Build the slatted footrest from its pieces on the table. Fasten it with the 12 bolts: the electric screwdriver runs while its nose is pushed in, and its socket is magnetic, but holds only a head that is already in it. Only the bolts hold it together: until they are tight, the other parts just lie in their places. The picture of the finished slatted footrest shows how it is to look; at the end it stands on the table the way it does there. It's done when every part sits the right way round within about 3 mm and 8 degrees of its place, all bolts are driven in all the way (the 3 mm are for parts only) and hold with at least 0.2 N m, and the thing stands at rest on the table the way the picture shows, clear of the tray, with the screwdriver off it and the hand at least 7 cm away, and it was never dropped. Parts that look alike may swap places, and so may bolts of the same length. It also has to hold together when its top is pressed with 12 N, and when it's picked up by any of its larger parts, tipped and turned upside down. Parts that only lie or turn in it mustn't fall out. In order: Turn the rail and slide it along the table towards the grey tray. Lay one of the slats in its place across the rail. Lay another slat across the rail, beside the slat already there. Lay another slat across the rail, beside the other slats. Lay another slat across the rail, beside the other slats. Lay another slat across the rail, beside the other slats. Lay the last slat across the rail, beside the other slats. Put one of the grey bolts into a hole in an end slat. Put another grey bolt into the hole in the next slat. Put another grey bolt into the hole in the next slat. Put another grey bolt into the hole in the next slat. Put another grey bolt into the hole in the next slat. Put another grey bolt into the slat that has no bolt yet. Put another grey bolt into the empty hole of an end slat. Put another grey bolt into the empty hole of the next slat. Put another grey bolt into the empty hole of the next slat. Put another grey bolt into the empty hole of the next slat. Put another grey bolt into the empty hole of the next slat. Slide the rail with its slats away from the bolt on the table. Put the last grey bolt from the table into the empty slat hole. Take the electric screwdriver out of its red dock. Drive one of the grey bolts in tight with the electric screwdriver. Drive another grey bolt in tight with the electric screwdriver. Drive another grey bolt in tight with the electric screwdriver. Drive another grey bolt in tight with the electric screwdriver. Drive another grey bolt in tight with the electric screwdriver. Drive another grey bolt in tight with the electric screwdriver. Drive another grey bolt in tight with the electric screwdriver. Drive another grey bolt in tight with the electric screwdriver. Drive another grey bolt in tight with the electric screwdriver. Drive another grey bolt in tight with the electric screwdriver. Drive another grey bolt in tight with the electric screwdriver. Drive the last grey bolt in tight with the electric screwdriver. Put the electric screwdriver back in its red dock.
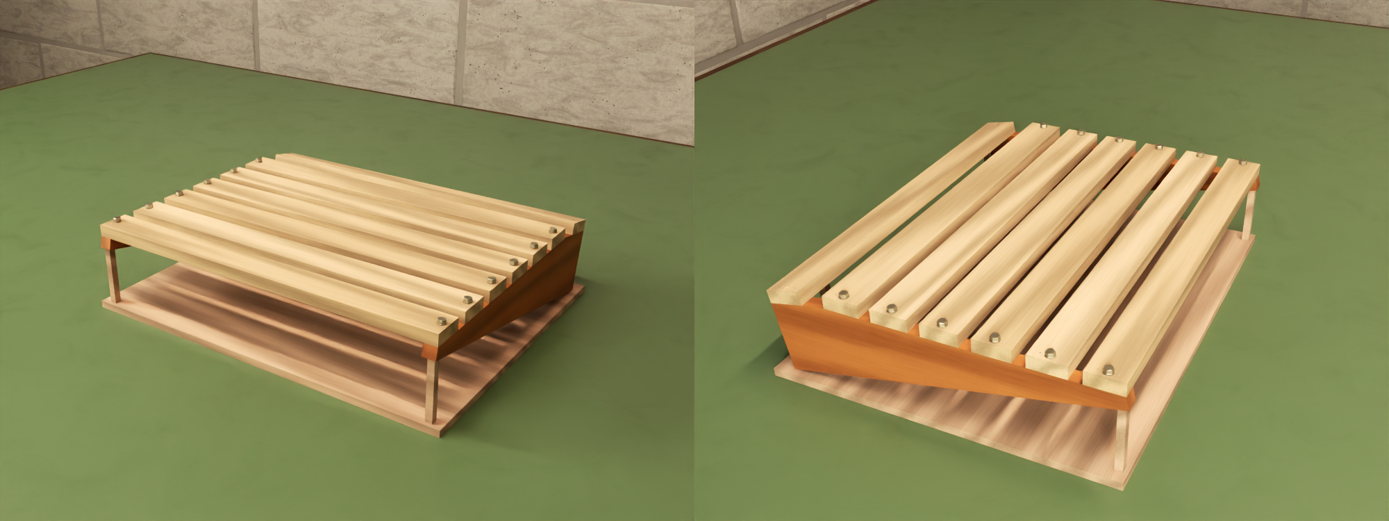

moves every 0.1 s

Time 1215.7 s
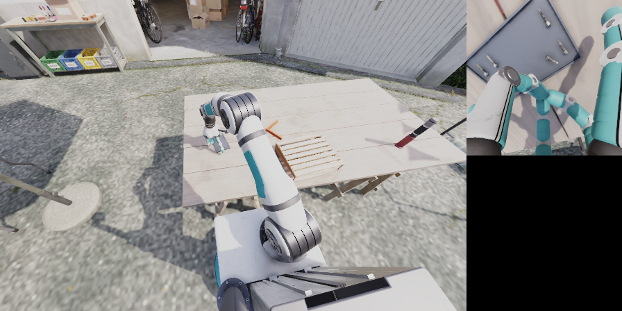C555 R468695410501600500407501462000t500493631i597469641m507506632r494506633l400467640e505575334 E489555

hold
hold
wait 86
R503499499500498500500l497499498
R509503497500490500500t500499500i505498497m499501500r502501499
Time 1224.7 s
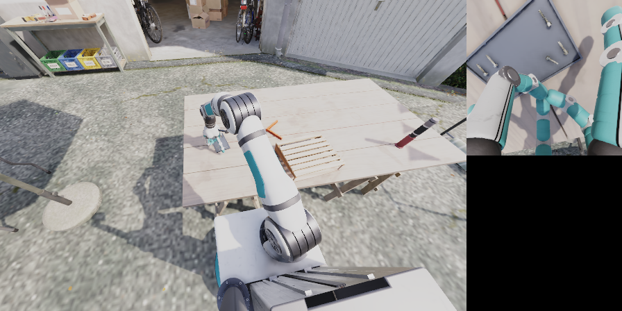C555 R468695410501600500409501460000t500493631i597469641m507506632r494506633l399467639e505575334 E489555

R515507494500481500500t500496501i511496492m500503501r500503500l491497492
R520511492500475501500t500495501i512496491m501504501r499505500l494498495
R520512493500475501500i511497491r499504500l495498496
R513511495500484500500i507498494
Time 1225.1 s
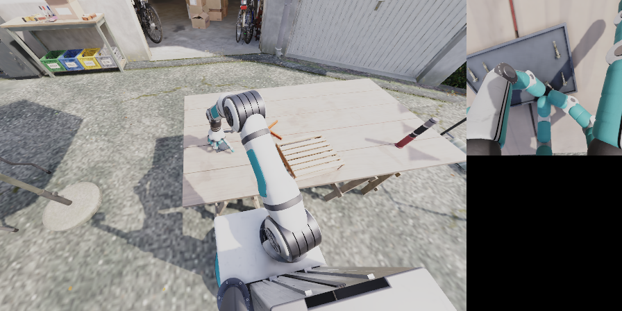C555 R476700408500600499427500432009t500488632i610464631m508510633r493510633l394466636e508573335 E489555

R505508497l496499497
R501504498l496499496
Rl496499496
hold
R501499500l498499498
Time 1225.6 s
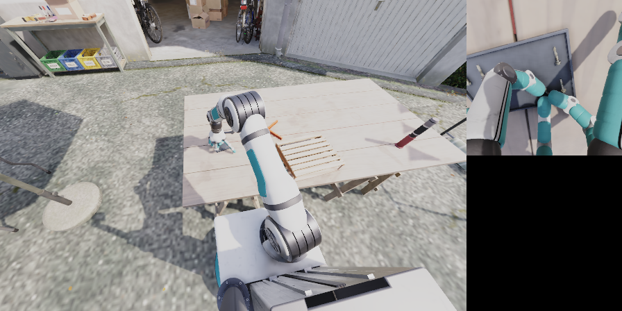C555 R476702407500600499428500430010t500488632i613464629m508510633r493510633l393465634e508574335 E489555

hold
hold
R501500499
R501502499
R502503501
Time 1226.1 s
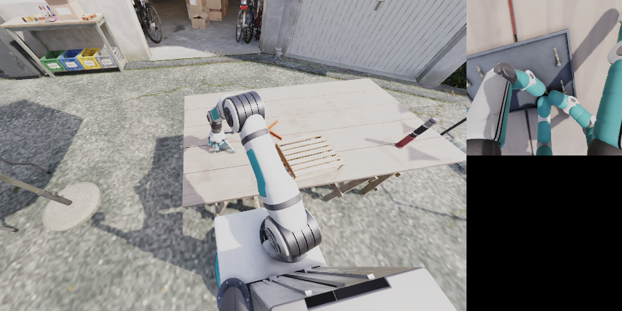C555 R476703407501600499428500430010t500488632i613464629m508510633r493510633l393465635e508575336 E489555

R503501503l496499497
R505500503l496499496
R506500503
R506500503m499501500l496499496
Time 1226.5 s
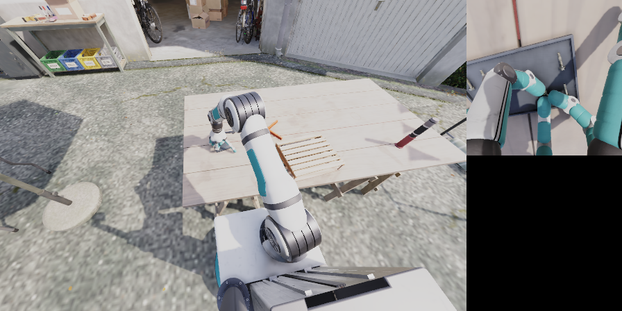C555 R477703409500600499428500430009t500488632i613464629m508510632r492510632l391464632e508575336 E489555

R505500504
R505500504
R505500504t500499500r499501500
R504500503t500496500m501503500r498503500
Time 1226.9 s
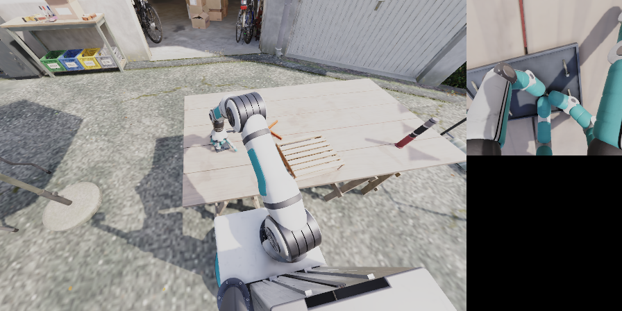C555 R479703410500600499428500430010t500488632i613464629m508511632r493510632l388464629e509576337 E489555

Rm501504500r497504500
Rm502504500r497504501
Rm501501501r499502501
R501496499m501499500r500500501
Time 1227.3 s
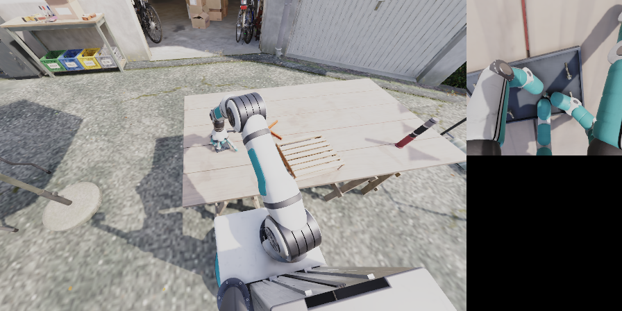C555 R479703411501600499428500430018t500484632i613464629m509514632r490514632l388464629e509576337 E489555

R501492499m501499500
R500489500m500499499r500500499
R497488501t500502499i498500501m498498499r501498498l501500501
R494485504t500504497i495501504m497497497r503497497l504501504
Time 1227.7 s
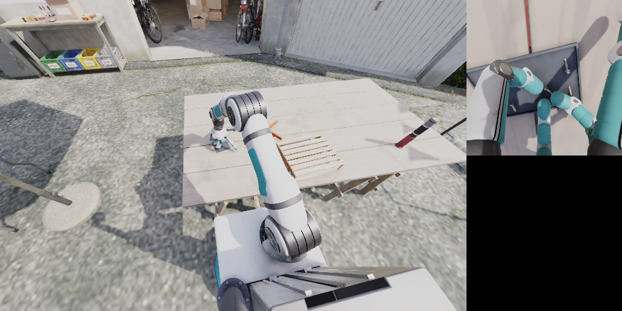C555 R479700411500600500428500430017t500484632i612464630m510513632r490514632l388464629e510575336 E489555

R491481507t500505497i494502505m497496497r503496497l506502505
R492480507i494502505l506502505
R493484505i494502505l506502505
R497490503t500497503i506498495m502502503r499502503l494498495
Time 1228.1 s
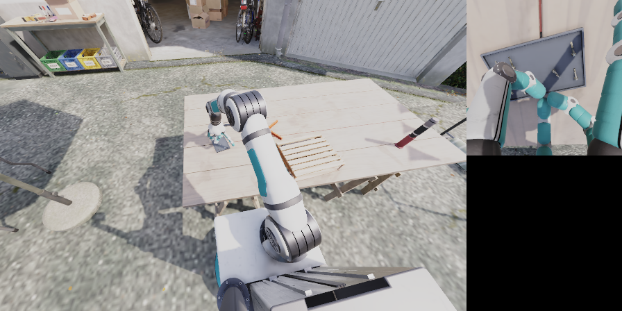C555 R475693414501600500428500430008t500489629i605466635m507509630r492510630l394466635e509574336 E489555

hold
R501498500
R501499499
hold
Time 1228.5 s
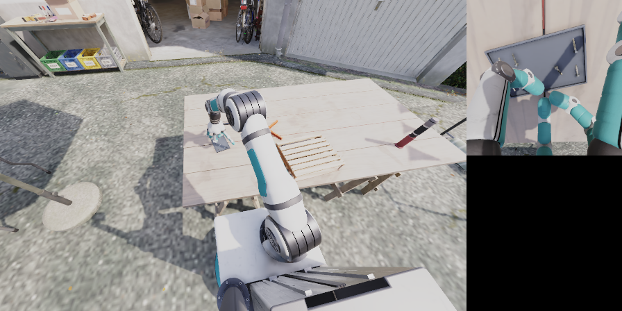C555 R475692415501600499428500430013t500486632i613463629m509511633r492512633l387463629e509574336 E489555

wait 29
Rt500499500m500501500
R503503497500499500500t500497500m501503500r498502500
R506510494500497500500
R510517491500496500500
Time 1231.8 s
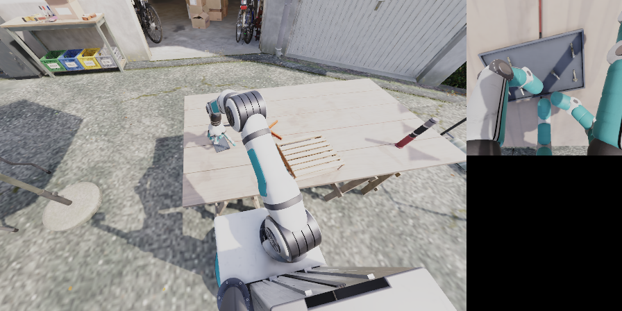C555 R476695413501600499430500428018t500483632i613463629m510514632r490514633l387463629e509574336 E489555

R511521491501496501500
R509518493
R504512496500499500500
R501505499
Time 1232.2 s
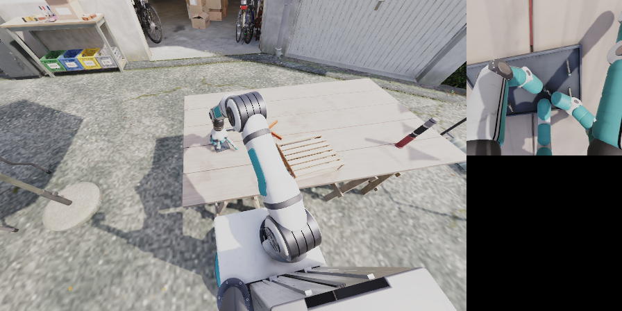C555 R479702411500600500432500426019t500483632i613463629m510514633r490514633l387463629e509575337 E489555

hold
hold
R501499499
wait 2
R501500499
R501502498
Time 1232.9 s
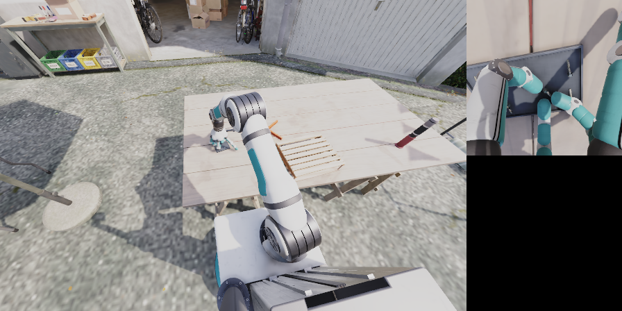C555 R479702411500600500432500426019t500483632i613463629m510514633r490514633l387463629e509576337 E489555

R500504498
R500504498
R501503499
hold
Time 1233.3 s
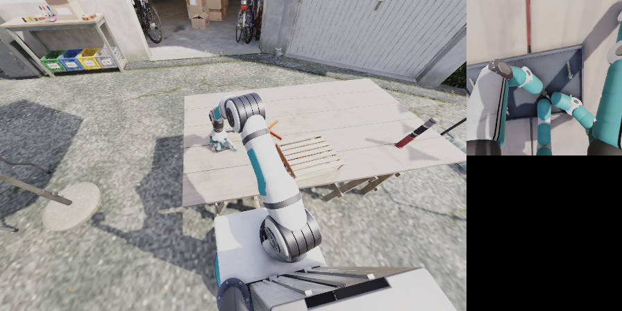C555 R478704411500600500432500426018t500483632i613463629m510514632r490514632l387463629e509577337 E489555

R501501499t500502501m499498501r501498501
Rt500504501m498496501r503497501
Rt500504501
R501502499t500501499m499499499r501499499
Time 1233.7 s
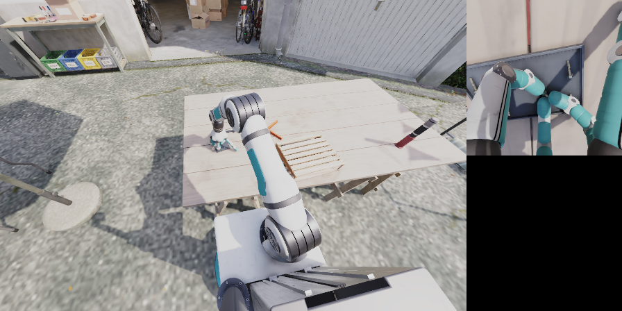C555 R478704411500600500432500426011t500486632i613463629m508511632r492511632l387463629e509577338 E489555

Rt500503498i498501502m498497498r502497498l502501502
Rt500505497i494502505m497496497r503496497l506502505
Rl507502506
R502501499t500501500i494502505m499500500r501499500l506502505
